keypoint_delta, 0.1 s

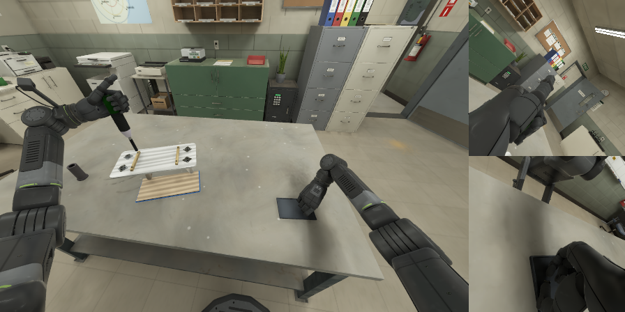R 308 615 353, -6 100 5, -67 0 -74, 3, tips 17 34 106, 18 60 108, 6 43 74, -10 40 66, -21 39 60. L -344 187 494, 100 -4 -8, -8 11 -99, 0, tips 65 -95 80, 22 -36 71, 5 -37 74, -11 -34 73, -29 -44 76. Base. Head 7 38. Camera 1375, 0 65 76, 100 1 0

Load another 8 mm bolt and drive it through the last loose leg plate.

R500501500504500503498500496t500500500i500500501m500500500r500500500l500501500 L501479499499504497500503505t499500500i500499497m500499494r500499495l500500498
